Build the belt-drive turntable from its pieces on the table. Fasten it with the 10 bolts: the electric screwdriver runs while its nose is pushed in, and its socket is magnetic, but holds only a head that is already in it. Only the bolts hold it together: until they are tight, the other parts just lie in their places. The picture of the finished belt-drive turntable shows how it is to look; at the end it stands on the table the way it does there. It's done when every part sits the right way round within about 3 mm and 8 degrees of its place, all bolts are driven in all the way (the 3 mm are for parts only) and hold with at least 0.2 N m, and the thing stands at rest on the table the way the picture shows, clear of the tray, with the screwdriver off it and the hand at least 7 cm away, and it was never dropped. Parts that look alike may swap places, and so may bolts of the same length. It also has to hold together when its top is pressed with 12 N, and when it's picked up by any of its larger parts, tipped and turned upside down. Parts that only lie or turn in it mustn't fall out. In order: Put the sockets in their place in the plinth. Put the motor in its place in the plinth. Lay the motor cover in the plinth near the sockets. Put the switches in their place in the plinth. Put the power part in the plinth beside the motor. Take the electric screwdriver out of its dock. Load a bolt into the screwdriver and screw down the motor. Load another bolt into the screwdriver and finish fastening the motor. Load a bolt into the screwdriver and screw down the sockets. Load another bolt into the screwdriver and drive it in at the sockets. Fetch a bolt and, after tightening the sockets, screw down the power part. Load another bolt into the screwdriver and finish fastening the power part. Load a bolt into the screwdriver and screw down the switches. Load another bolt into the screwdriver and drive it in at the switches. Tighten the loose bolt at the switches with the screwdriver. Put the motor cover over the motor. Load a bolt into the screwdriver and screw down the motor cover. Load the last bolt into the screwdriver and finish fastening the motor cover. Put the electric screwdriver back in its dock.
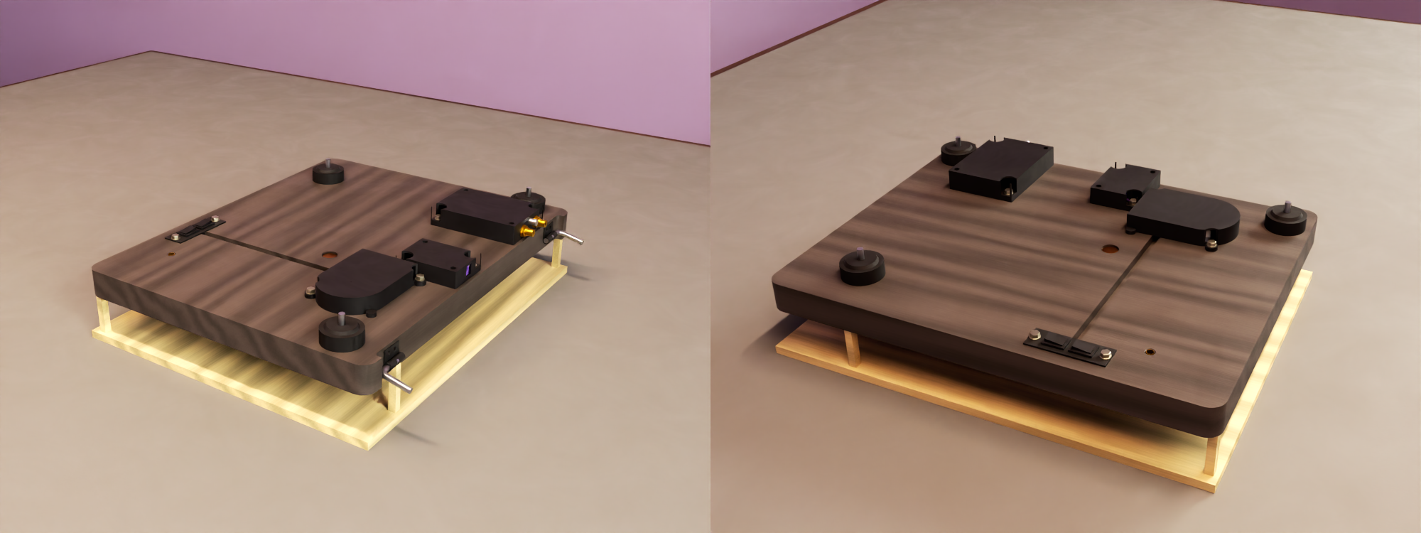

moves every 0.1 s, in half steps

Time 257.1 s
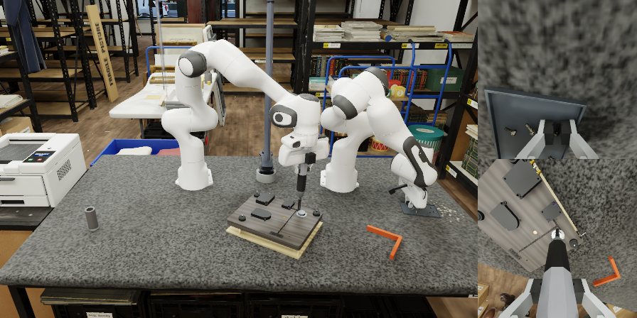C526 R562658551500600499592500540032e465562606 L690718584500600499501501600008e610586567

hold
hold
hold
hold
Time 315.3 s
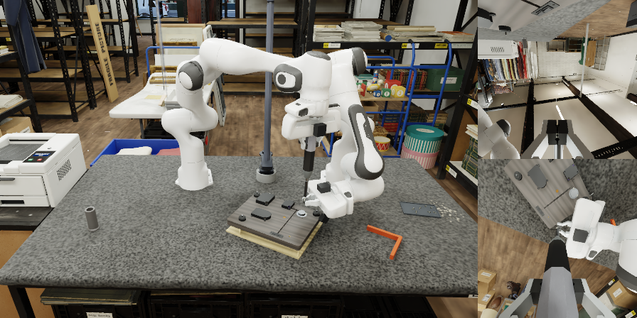C526 R559616514500600499592500540032e468569593 L558669514403510477524500403002e595567597

R500504500
R500502502
R500504502
R500504502
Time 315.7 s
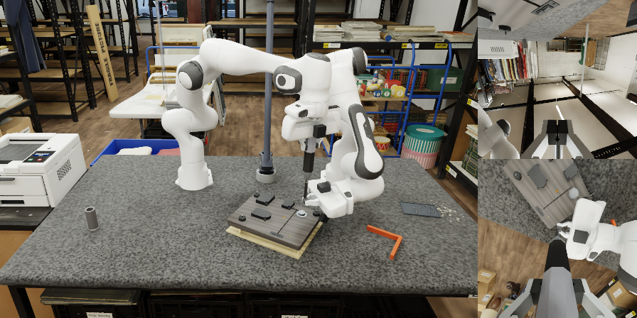C526 R559618514501600499592500540032e467569593 L558668514403510477524500403002e595567597

R500508502
R500510500
R500514498
R498518500
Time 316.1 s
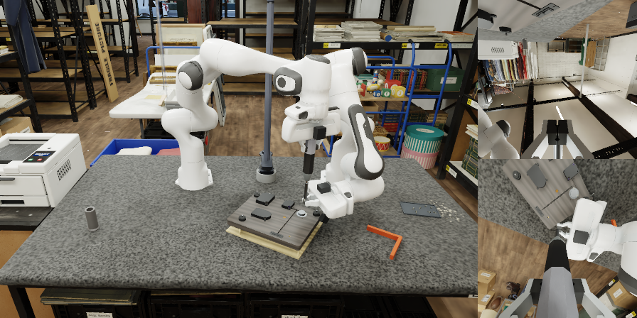C526 R559619514500600499592500540032e467569593 L558669514403510477524501403002e595567597

R500516500
R500512502
hold
L500496500498500502504
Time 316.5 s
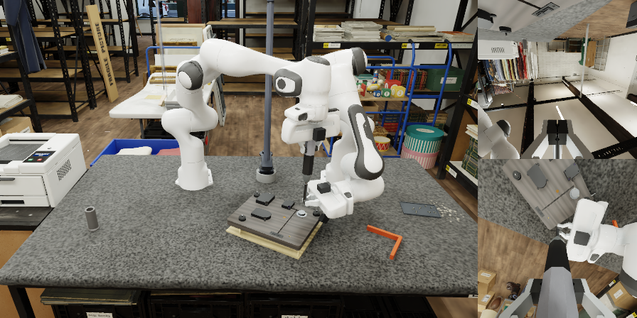C526 R559620514500600499592501540032e467569593 L558669514403510477523500403002e595567597

R502504500
R500498498
R500494498 L500496500500500500500
hold
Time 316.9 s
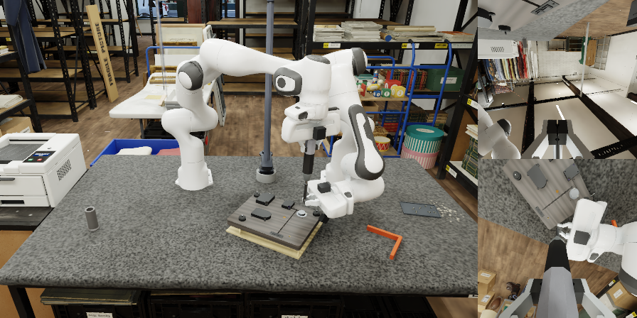C526 R559619514500600499592500540032e467569593 L558668514403509477523500403002e595567597

hold
hold
hold
R500500500
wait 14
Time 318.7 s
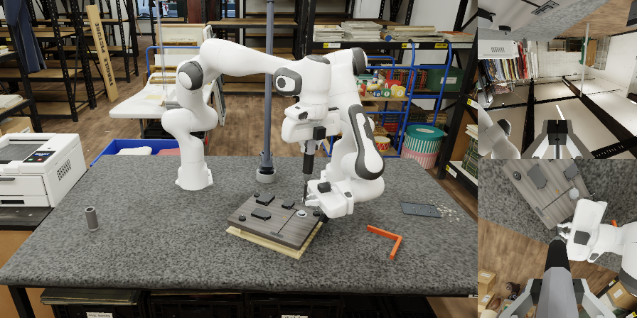C526 R559619514500600499592500540032e467569593 L558669514403509477523500403002e595567597

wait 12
L498500500500500500514
L498500500500500500512
L500500500
hold
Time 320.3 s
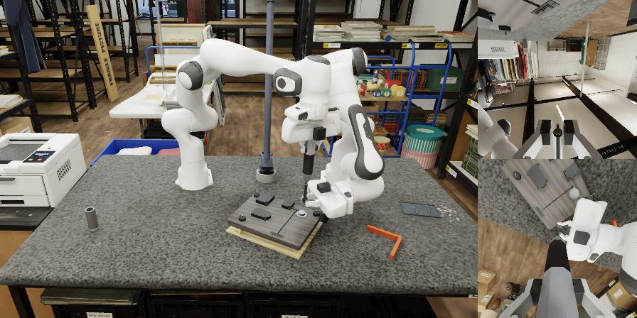C526 R559619514500600499592500540032e467569593 L558668514403509477523500403014e595567597

hold
hold
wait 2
R500490500
R502476502
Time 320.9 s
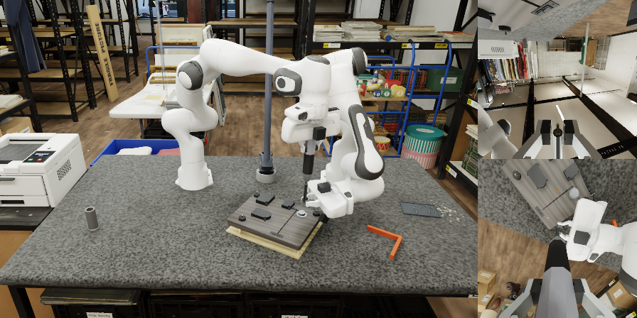C526 R559619514500600499592500540032e467569593 L558669514403509477523500403014e595567597

R495468520 L510496504
R482472549 L528488507
R470482576 L536462506
R458496590 L530426501
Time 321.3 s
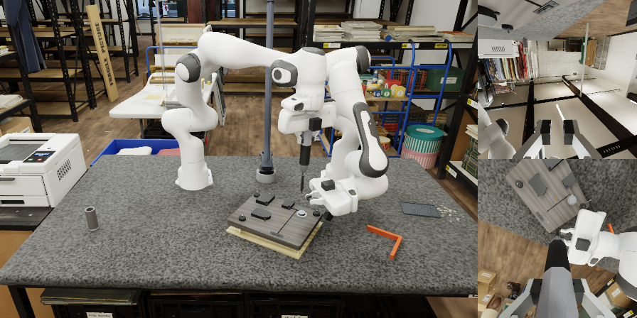C526 R556614523501600498592500540032e464563602 L563665515403509477523500403014e600564598

R454504594 L518400499
R456506592 L510392502
R460506590 L514396505
R460506588 L528398503e665498566
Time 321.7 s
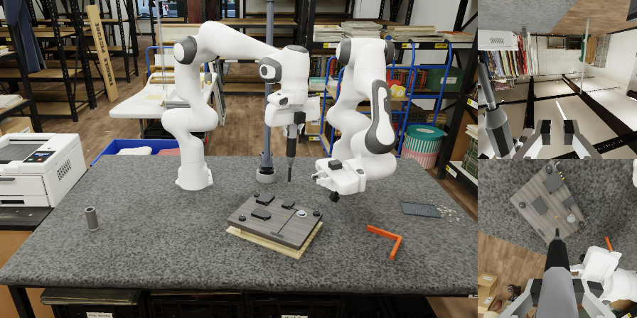C526 R546616542501600498592499540032e459556626 L566644516403509477523500403014e629556612

R462506588 L550408500500496498500
R466508586 L572424497500490498500
R466512584e489510601 L586440496500482498500
R462518584 L596456493500476500500
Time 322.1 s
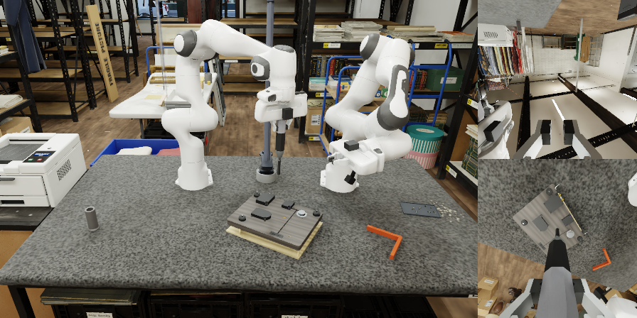C526 R539619560501600498592500540032e456556649 L580628515405509470531500405014e654559627

R462524584 L600468493500474500500
R462532582 L600476493500472500500
R467546574 L602482495500472500500e529522565
R473562561 L604488497500472500500
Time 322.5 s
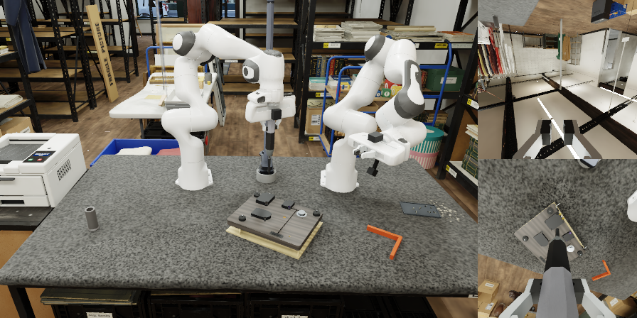C526 R531626577501600498592500540032e451561667 L601622514413509451549500413014e662564642

R482572543 L608490497500470498500
R491574520 L608490497502470498500
R498564504 L608494501506472494500
R500548500 L606496503511472487500e482508551
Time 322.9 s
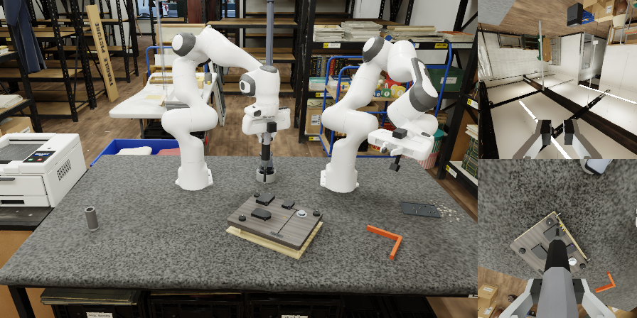C526 R529641582500600499592500540032e449562669 L624621514425511435566500425014e662567654

R500528500 L604500507517472483500
L605506509519472481500
L599514513521472481500
L591516520523472483500
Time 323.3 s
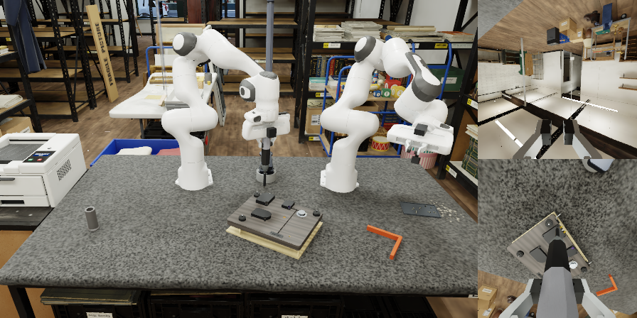C526 R529645583500600499592500540032e450561668 L646622517442529424580500440014e655566661

L588520530525472483500
R500498500 L590524538525474485500
L588530544525474485500
L580536550525474487500
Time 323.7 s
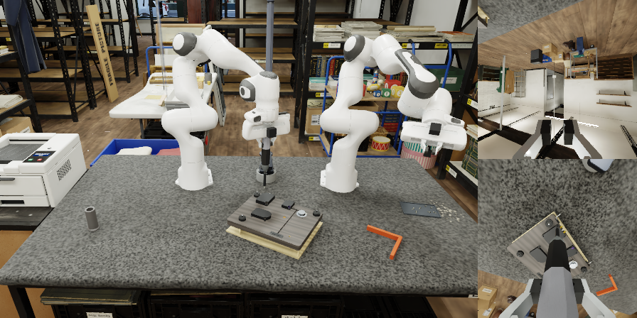C526 R529645583500600499592500540032e450561668 L665626524462549421590500456014e643564665

L575540557527472489500
L571542561528472491500
L565542565530474491500
L561542567530474493500
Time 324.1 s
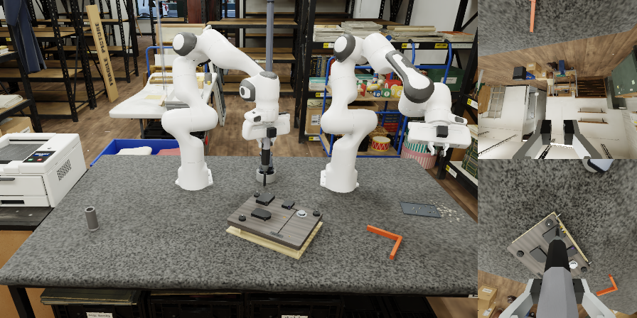C526 R529645583500600499592500540032e450561668 L680635537481566427597501475014e630562665

L557542569530474493500
L556544573528474495500
L554548576530474497500
L551554572530472499500
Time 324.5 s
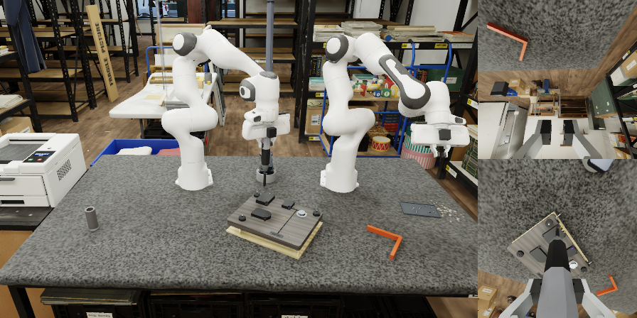C526 R529645583500600499592500540032e450561668 L691644553496580440600500494014e619561662

L547560566530472499500
L543564562530474501500
L539570556530474503500
L532578551530474505500
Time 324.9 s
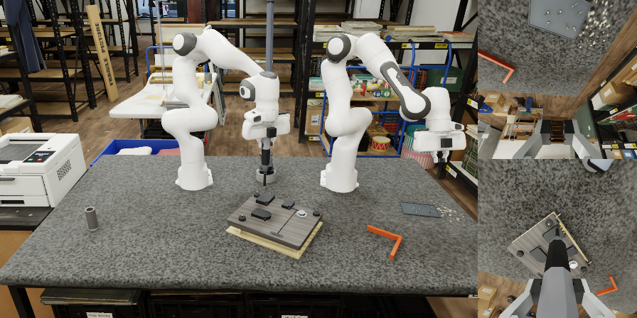C526 R529645583500600499592500540032e450561668 L701657566506591458599500514014e617557651

L526586541530474505500
L517594529530474507500
L509598516528474509500
L504598504528474509500
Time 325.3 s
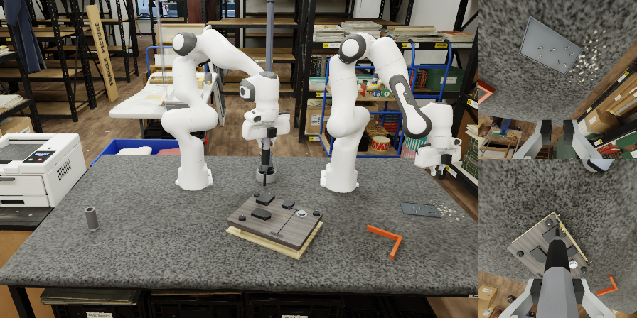C526 R529645583501600498592500540032e450561668 L705676573506598479594501533014e627554633

L500600496526476509500
L496606496525480511500
L496606500518484509500
L498600502512492505500
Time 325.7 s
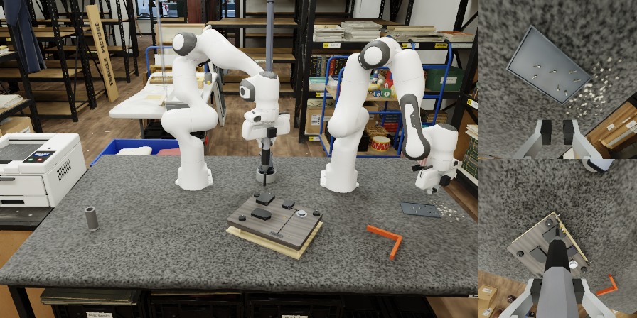C526 R529645583501600499592500540032e450561668 L705694572501600496589501546014e645558614

L498582502506496502500
L502560502
L502536502
hold
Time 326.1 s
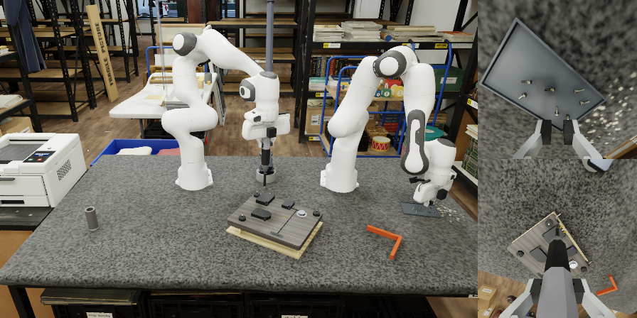C526 R529645583501600499592500540032e450561668 L705711573500600500587500550014e656564604

L500502500
hold
hold
hold
hold
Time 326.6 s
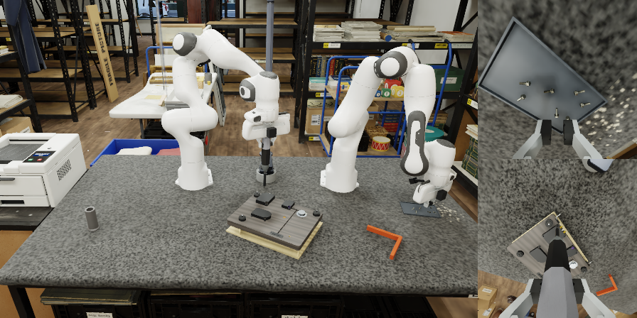C526 R529645583500600499592500540032e450561668 L705711573500600500587500549014e656565604

hold
hold
hold
hold
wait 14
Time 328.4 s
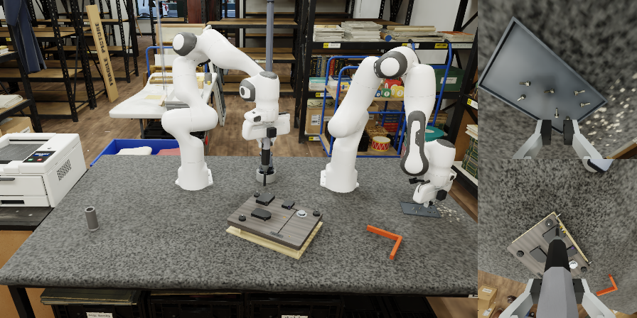C526 R529645583500600499592500540032e450561668 L705711573500600500587500549014e656565604

hold
hold
hold
hold
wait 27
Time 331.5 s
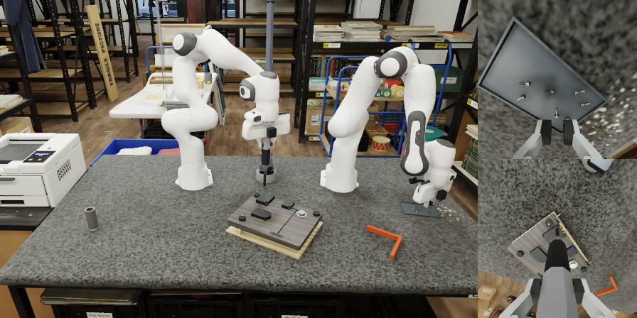C526 R529645583500600499592500540032e450561668 L705711573500600500587500549014e656565604

hold
hold
hold
hold
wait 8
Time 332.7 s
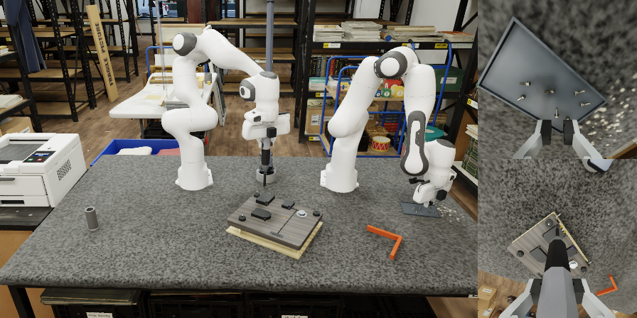C526 R529645583500600499592500540032e450561668 L705711573500600500587500549014e656565604

hold
R502502500 L500506498500500500495
R502512498 L498516498
R500520498 L498524498
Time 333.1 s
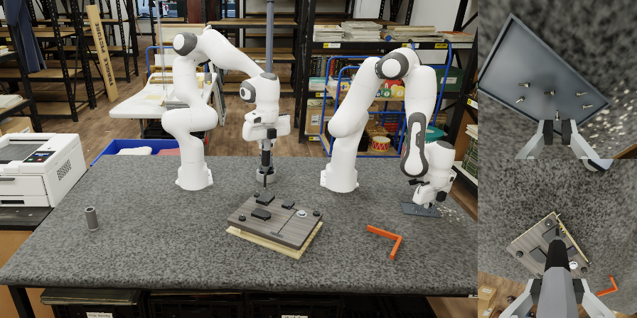C526 R529647582500600499592500540032e450561668 L705713573500600500587500549007e657565603

R500520500 L498524500
R500516502 L502520500
R500512500 L502516500
R500510500 L500512500
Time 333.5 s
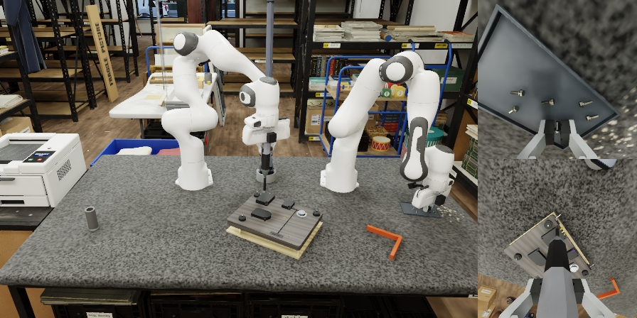C526 R529651582500600499592500540032e451560666 L705717573500600500587500549007e661568600

R500508498 L500506500
R500506498 L500504500
R498506500
R500504500 L500502498
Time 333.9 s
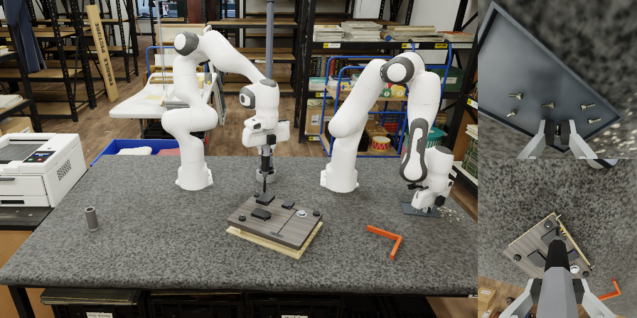C526 R529653582500600499592500540032e452560665 L705718573500600500587500549007e662569600

R500502500
hold
hold
L498502500500500500497
hold
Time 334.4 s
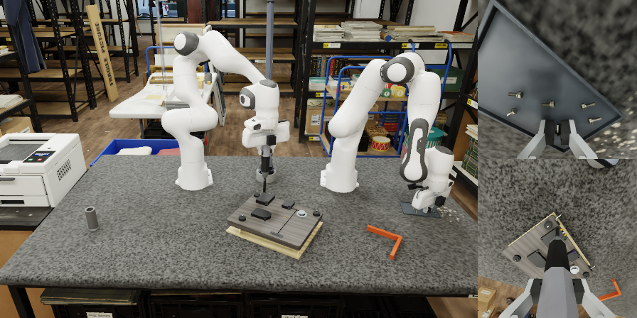C526 R529653582500600499592500540032e452560665 L705718572500600500587500549007e662569600

R502498500 L500500500
hold
hold
R500498502 L500500500500500500497
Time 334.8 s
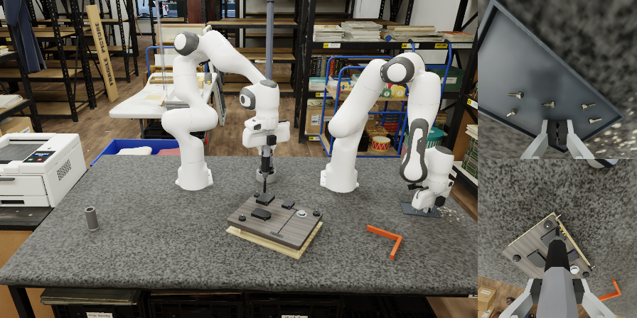C526 R529654582500600499592500540032e452560664 L705718572500600500587500549002e662569600

R500500502
R500502500
R500502500 L500500500500500500504
hold
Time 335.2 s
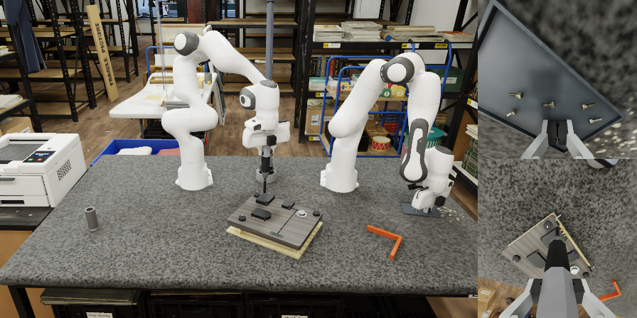C526 R529654582500600499592500540032e452560664 L705718572500600500587500549002e662569600

R500502500
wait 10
R500502500
R500504500
hold
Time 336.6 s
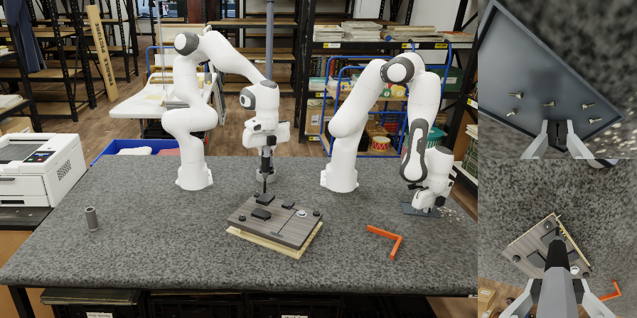C526 R529654582500600499592500540032e452560664 L705718572500600500587500549002e662569600

R498506500
R498506500
R500508500
R500506500
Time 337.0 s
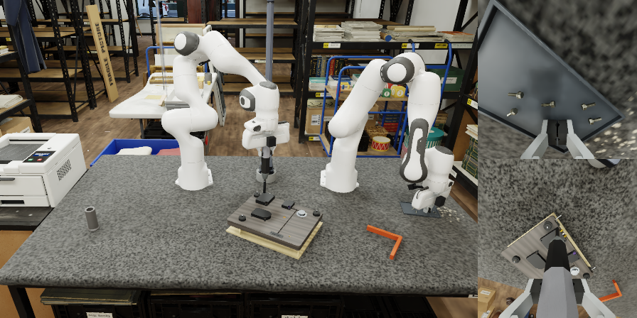C526 R529655582500600499592500540032e452560664 L705718572500600500587500549002e662569600

hold
hold
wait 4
R500502500
R502504500
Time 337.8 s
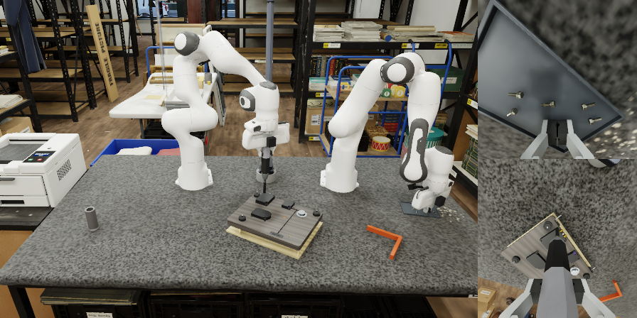C526 R529655582500600498592500540032e452560664 L705718572500600500587500549002e662569600

R500506500
R500508500
R498510498
R500510498
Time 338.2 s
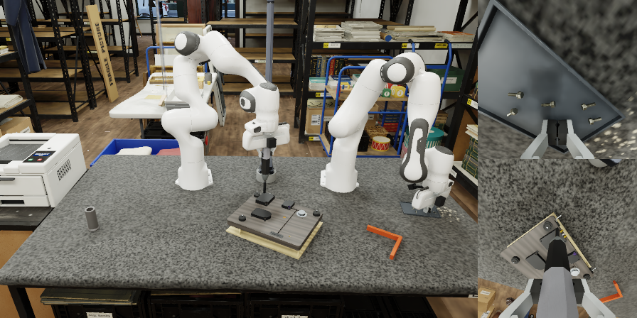C526 R529656582500600499592500540032e453559663 L705718572500600500587500549002e662569600

hold
R500508500
R500508502
hold
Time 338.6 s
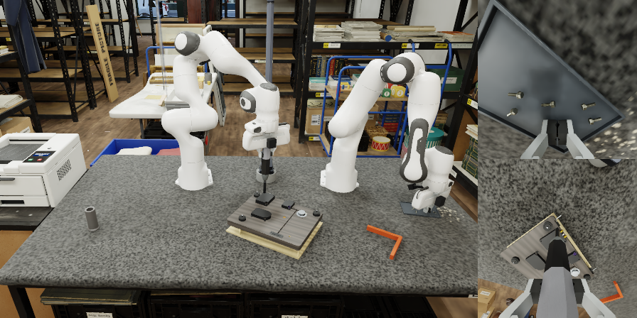C526 R529656582500600499592500540032e453559663 L705718572500600500587500549002e662569600

hold
R498506500
R498500500
R498496500
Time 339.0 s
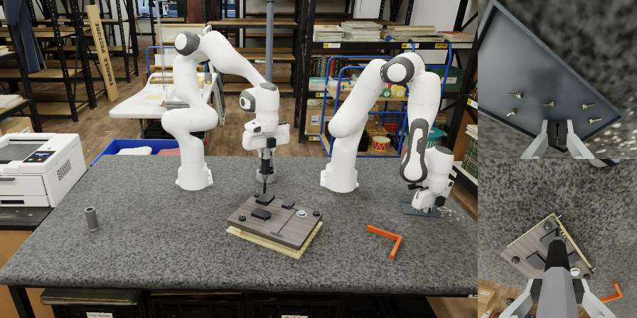C526 R529656582500600499592500540032e452559663 L705718572500600500587500549002e662569600

R500496500
hold
hold
hold
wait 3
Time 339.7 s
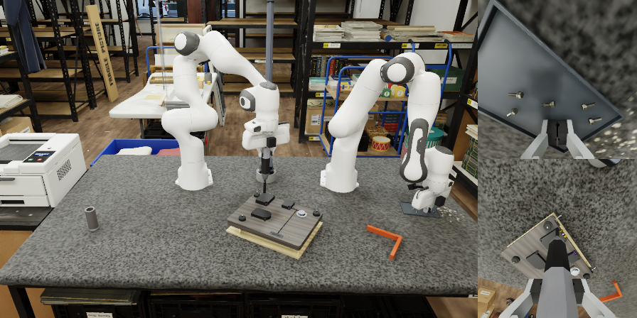C526 R529656582500600499592500540032e452559663 L705718572500600500587500549002e662569600

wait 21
R500492500 L500492500
R500476500 L500474502
R500450500 L500448502
R498424498 L498420500
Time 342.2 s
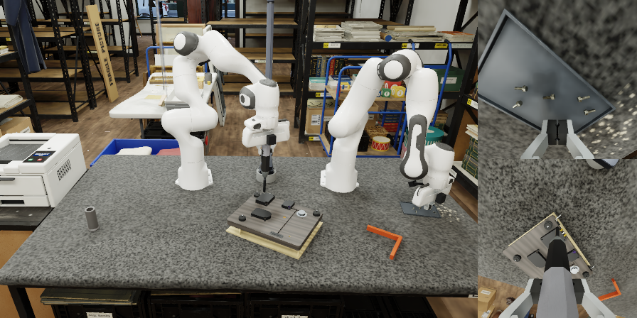C526 R529651582500600499592500540032e451560666 L705713573500600499587500549002e657566603

R500406498e488514535 L496402498
R506396500 L496392494498504500500
R510394494 L493396484496510498500
R511396483 L490406468490520496500
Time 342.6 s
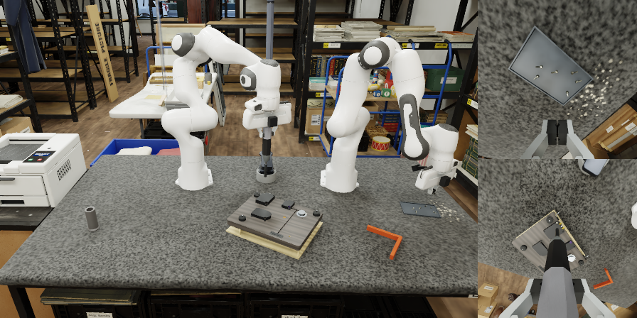C526 R529631582500600498592500540032e449562671 L704692571501600497589500546002e640556618

R514402467 L486422455486528495500
R518410451 L483434445482532493500
R523426435 L479444437480532495500e465496524
R528442425 L475454429480532495500
